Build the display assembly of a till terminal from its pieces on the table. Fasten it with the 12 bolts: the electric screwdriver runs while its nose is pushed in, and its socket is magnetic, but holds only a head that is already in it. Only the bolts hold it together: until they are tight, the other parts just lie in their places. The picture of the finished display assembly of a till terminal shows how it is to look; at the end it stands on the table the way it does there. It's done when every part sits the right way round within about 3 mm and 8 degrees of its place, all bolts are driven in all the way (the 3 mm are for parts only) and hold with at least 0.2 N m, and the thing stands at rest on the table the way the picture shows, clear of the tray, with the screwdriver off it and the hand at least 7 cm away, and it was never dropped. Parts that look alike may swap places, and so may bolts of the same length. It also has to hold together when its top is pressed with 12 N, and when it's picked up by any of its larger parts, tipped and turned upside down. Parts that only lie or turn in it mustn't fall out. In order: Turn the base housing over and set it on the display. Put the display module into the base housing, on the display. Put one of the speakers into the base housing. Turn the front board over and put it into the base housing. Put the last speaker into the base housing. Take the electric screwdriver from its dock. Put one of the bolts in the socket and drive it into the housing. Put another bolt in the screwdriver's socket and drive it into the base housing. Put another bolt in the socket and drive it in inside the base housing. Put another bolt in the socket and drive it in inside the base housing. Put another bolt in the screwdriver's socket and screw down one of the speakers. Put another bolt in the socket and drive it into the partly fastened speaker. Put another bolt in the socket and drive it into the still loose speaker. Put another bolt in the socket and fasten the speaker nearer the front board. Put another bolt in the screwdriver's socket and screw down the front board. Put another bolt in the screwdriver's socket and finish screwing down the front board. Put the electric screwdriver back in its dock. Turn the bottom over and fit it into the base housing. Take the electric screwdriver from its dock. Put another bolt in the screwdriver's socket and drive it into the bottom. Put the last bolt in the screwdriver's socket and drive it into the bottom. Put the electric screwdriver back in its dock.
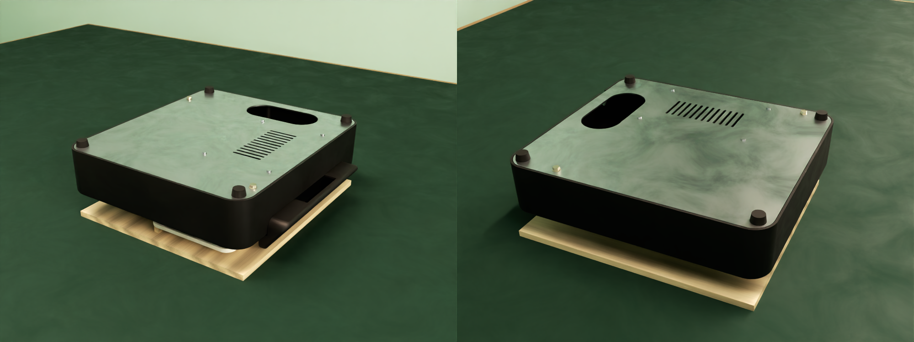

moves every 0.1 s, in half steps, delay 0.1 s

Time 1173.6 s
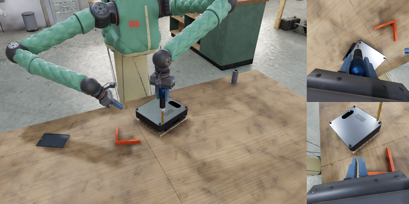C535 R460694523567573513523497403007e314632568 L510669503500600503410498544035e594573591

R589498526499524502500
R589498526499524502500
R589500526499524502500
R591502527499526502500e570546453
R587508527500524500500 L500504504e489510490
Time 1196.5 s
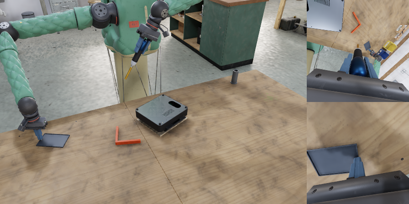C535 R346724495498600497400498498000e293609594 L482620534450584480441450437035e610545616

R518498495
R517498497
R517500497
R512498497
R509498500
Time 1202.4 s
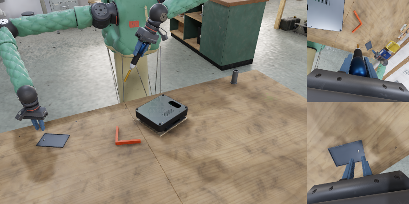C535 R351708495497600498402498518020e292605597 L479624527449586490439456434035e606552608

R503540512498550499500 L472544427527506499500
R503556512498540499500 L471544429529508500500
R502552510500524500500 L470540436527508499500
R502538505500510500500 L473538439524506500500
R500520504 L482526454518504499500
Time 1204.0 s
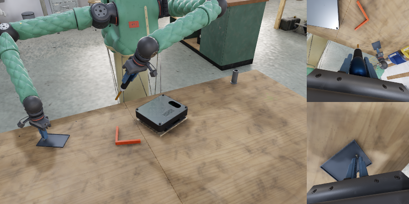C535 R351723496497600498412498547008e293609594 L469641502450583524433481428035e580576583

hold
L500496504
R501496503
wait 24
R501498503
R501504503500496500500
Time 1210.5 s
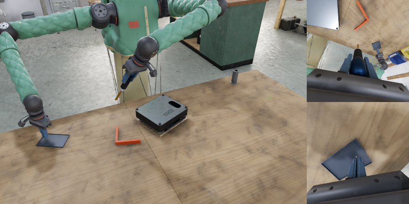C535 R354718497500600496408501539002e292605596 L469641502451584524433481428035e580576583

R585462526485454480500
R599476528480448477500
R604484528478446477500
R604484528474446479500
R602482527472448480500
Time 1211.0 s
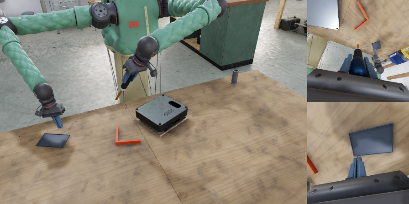C535 R379710504522596485403522493002e291602599 L469641502451584524433481428035e580576583

R606480529467448480500
R606480529465450481500
R603482530464452483500
R604480533461454484500
R603478530459456488500 L495506506
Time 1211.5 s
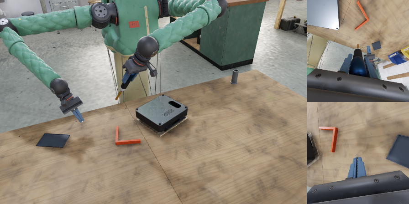C535 R407705511548583472423525442002e291605597 L469641502451584524433481428035e580576583

R605478531457456489500 L483522512
R597478527457460489500 L474538519
R590474524460468490500e519534469 L468546522500500500500
R574470517470476493500 L468544521
R548468507482488496500 L474536519
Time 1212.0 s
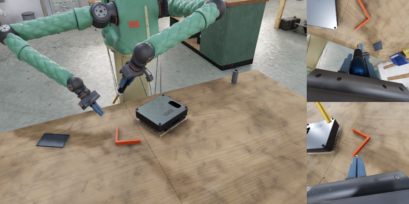C535 R431700517565567465449504414002e294611592 L464650505451584524433481428035e578579581

R525474503492496498500 L484526515
R513478500 L491510509
R508488502 L497502507
hold
hold
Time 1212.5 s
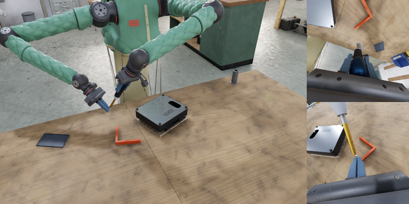C535 R439694517569563463455497411002e296613590 L459657508451584524433481428035e576582580

hold
hold
hold
hold
L501494503
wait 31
R499494506501500503500
R498490510503500508500
R500488509
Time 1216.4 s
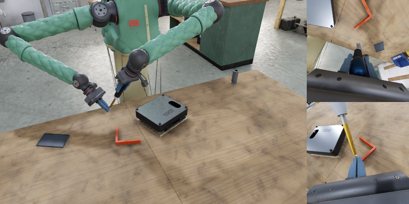C535 R438694518568564464455497411002e296613590 L459657507451584524433481428035e576582579

R505486504
R506486501
R504488500
R504492502
R502494505
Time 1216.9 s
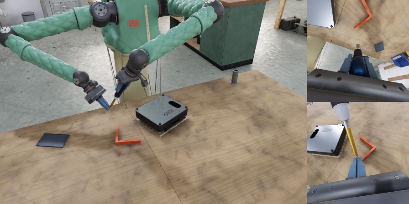C535 R439692518566566464455497411002e296613589 L459657507451584524433481428035e576582579

R503494503
hold
R504496502
hold
R504496502500500500500
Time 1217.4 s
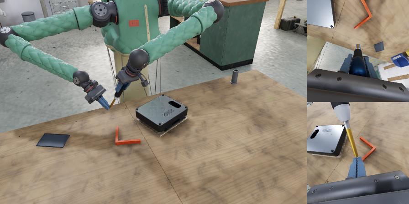C535 R439692518566566464455497411002e296613589 L459657507451584524433481428035e576582580

R505496504
R505494504 L500496504497510503500
R503494503 L498498504488524508500
R501494503 L498498504479538512500
L500498504473548516500
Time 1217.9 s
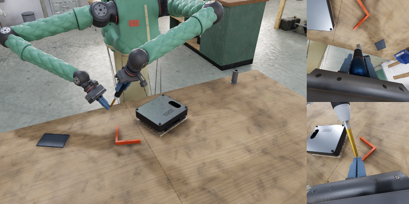C535 R439692518566566464455497411002e296613589 L459657507452584525425475439035e576583579

L500498504470554517500
L500498504470554517500
L500498504470554517500
L501496503471554515500
L501496503471552515500
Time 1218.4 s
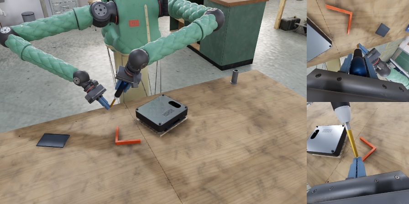C535 R439691518566566464455497411001e296613589 L458657507452584526413451498035e578594579

L501496503474548514500
L501496503476542513500
L501496503482532511500
L501496503490520507500
hold
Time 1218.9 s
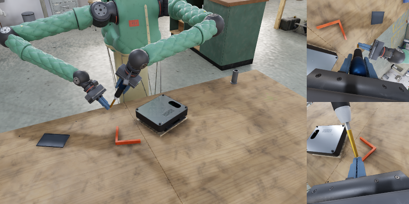C535 R439691518566566464455497411001e296613589 L458657506453584527424446535035e579599579

hold
hold
hold
L502496505499500502500
hold
hold
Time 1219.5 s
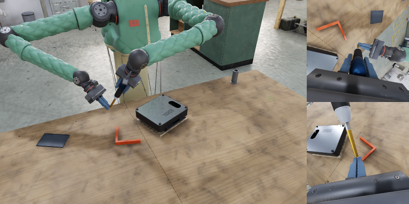C535 R439691518566566464455497411002e296613589 L458657506453584526425446537035e579600579

hold
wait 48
R503498503500500500515
R503498503500500500507
hold
R501496503 L501494503
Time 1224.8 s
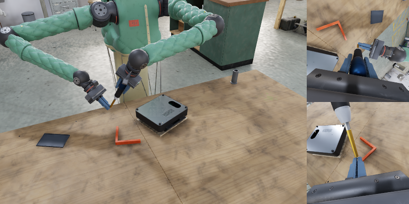C535 R439691518566566465455497411012e296613589 L458657506453584526425446537035e579600579

hold
hold
L505490503
L514476502499500497500
L528468511498500495500
L546476539495500491500e530468516
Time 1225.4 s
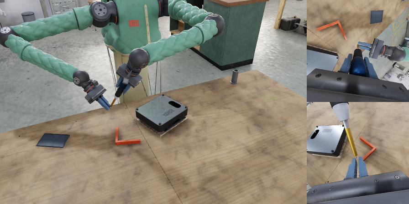C535 R439691518567566465455498411007e296613589 L460654506454585526424447538035e581597580

Re505510494 L558490564491500485500
L561496577491500482500e552462531
L562498581491500482500
L561508583493500481500
L558500580493500481500
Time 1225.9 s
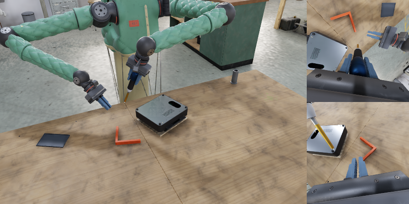C535 R439691518566566465455497411007e296614589 L474654522466592519418461541035e595586588

L559502582491502481500
L561504583491502481500
L559502582491500482500
L560502585491500482500e533458537
L559502582491500481500
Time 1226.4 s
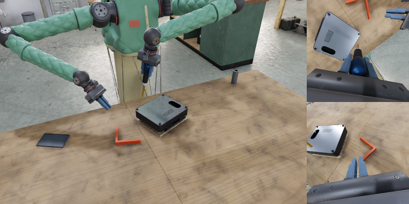C535 R439691518567566465455498411007e296614589 L490655544483598510412480544035e608574601

L556506579491500481500
L548518568494500484500
L537528553496500489500
L521532530496500494500
L509528513499500497500
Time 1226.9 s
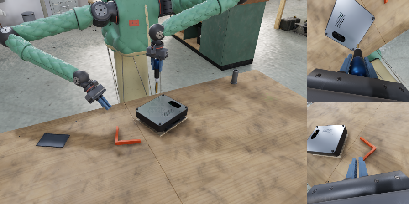C535 R439691518567566464455497411007e296613589 L505661564498600503410498544035e616567610

L502518505
L501508503
L500500504
Le491498491
hold
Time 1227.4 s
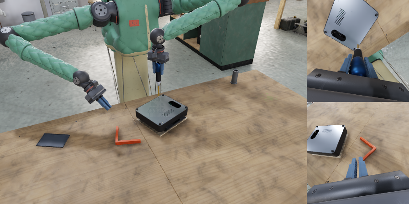C535 R439691518567566465455498411007e296613589 L505666564499600503410498544035e616569609

hold
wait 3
L501496503
hold
hold
hold
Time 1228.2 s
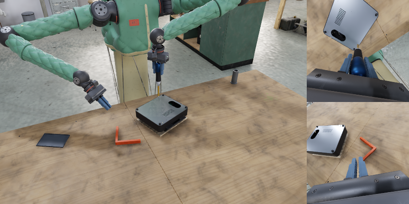C535 R439691518566566465455497411007e296613589 L505666564499600503410498544035e616568609

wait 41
L501498503
L503502503
L503506503
L501504503
L501502503
L501498503
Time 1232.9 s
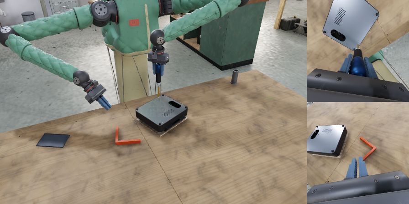C535 R439691518566566465455497411007e296613589 L505667564499600503410498544035e616569609

hold
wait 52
L500498504
L500500504
L501500503
hold
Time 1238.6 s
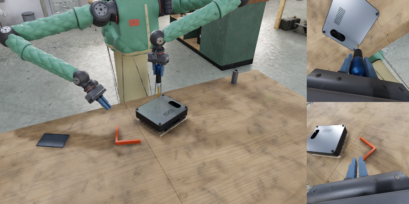C535 R439691518566566465455497411007e296613589 L505668564499600502410498544035e616569609

L501498503
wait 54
R505498504 L501500503
R518498508499496502500 L501502503
R536500512500494504500 L501506503
R560502517500490504500 L501508503
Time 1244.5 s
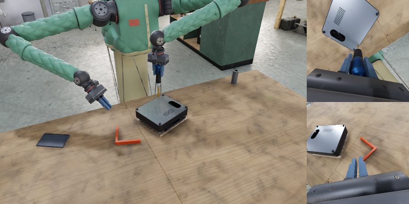C535 R441691518567566465456497410007e297614588 L505668564499600502410498544035e616570608

R580502522502486505500 L501508503
R588502525501486507500
R591502527501484507500e560570437
R593502528501484507500
R593498528502484505500
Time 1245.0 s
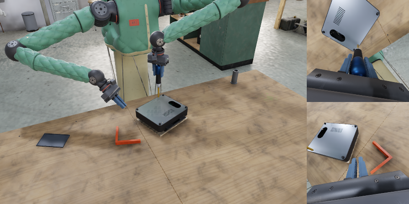C535 R461693524567570474468496405007e308631575 L505669564499600503410498544035e616570608

R590500529502484505500 L501506503
R590502529500484504500e578554441 L500506504498500499500
R589502526500484504500
R588504525503484503500
R574520521501488503500
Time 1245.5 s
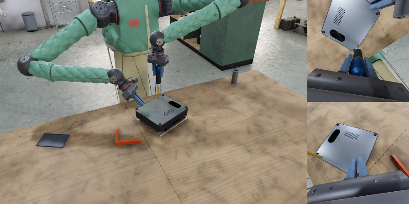C535 R486694530566574486483496402007e328646560 L505670564500600502410499544035e616571608

R554536512499494502500
R530536507500498500500 L501506503
R514528504
R504518502
R502514501
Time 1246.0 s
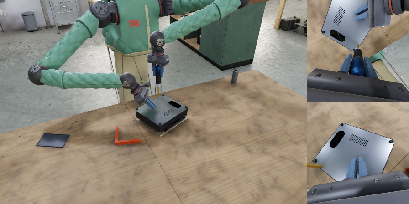C535 R499702533566575490489497401007e339656555 L505670564499600502410498544035e615571608

R502510501
R501508503
hold
R501502503 L503506503
hold
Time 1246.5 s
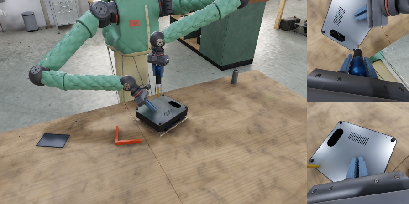C535 R499705533566574490489497401007e340657555 L505670564499600502410498544035e616571608

hold
hold
hold
L502506501
hold
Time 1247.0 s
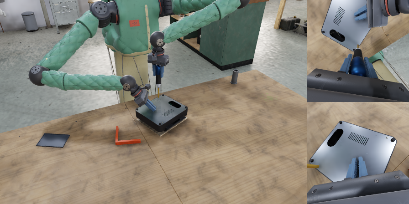C535 R499705533566574490489497401007e340657556 L505670564499600502410498544035e616571608

hold
hold
hold
L503506503
hold
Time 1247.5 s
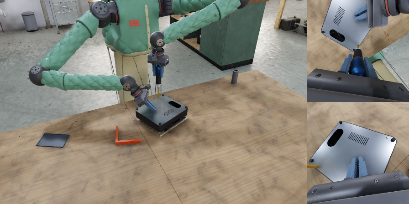C535 R499705533566574490489497401007e340657556 L505670564499600502410498544035e616571608

hold
hold
hold
hold
hold
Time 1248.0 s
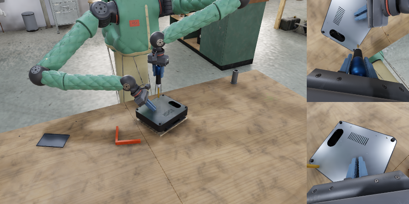C535 R499705533566574490489497401007e340657556 L505670564499600502410498544035e616571608

hold
hold
hold
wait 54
L502502501
L502498501
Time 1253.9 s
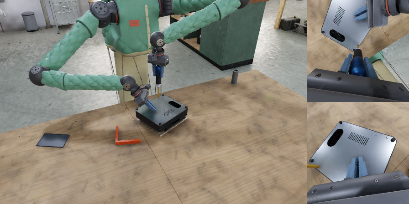C535 R499705533566574490489497401007e340657556 L505670564499600502410498544035e616571608

L501492503
L501490503
L503488503
L503486503
L501486503
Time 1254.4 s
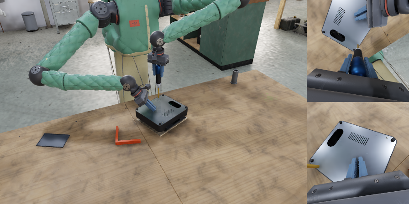C535 R499705533566574490489497401007e340657556 L505668564499600502410498544035e616570609

hold
hold
L501496503
hold
hold
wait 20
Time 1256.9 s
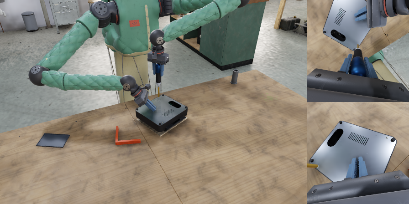C535 R499705533566574490489497401007e340657556 L505668564500600502410499544035e616569608

hold
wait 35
R497490503 L503484503e500494500
R489472504501500503500 L506462505
R474450503501500512500 L522448515500496500500
R454436505503500523500 L547448531500492500500
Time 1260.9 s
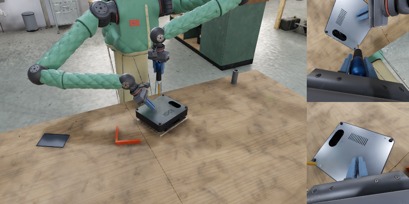C535 R496700533564577491489497401007e338653555 L507662565500600502410499543035e618565612

R440430505503498537540e501440470 L573460543500490500500e558488571
R432438504505498551540 L586480548500488500500
R428444500508500559540 L592490549500488500500e566508586
R428448500508500559540 L592494549500488500500
R434454500507500552521 L591492551500486500500e562512595
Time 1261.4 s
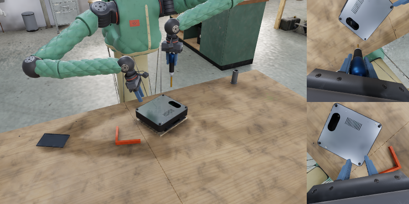C535 R480686533530595495490497401049e339640548 L528657576499600502406499535035e632564630

R453464502505500537500 L589492555500486500500
R470478504503500523500 L588492554501486498500e553518604
R481488502501500516500 L590492553501486498500
R490492502 L591490551500488500500e546524616
R499494502500500504500 L589492550500488500500
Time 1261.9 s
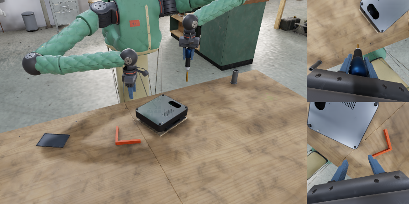C535 R470679533504600498491498400060e344634543 L553655590499600502402499522035e649568661

L591494551501486498500e533530614
L593496552501486498500
L589494550500486500500e521538616
L589492550500486500500
L591492551501486498500
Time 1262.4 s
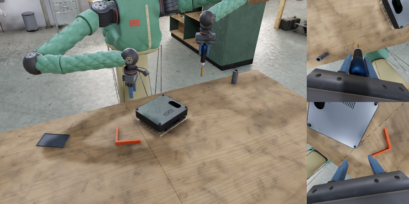C535 R470679533502600498491498400060e345633543 L581654605498600501400498508035e659579704

L587494549501488498500
L588492547500488500500
L589490550500486500500
L587490549501486498500
L589492550501486498500
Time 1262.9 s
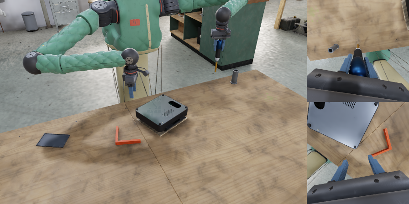C535 R470679533502600498491498400060e345633543 L606654619498600501400498495035e656595735

L589492550501486498500
L587492549500488500500
L590492548500488500500e477544564
L588492547501486498500
L582500547501488498500e479538545
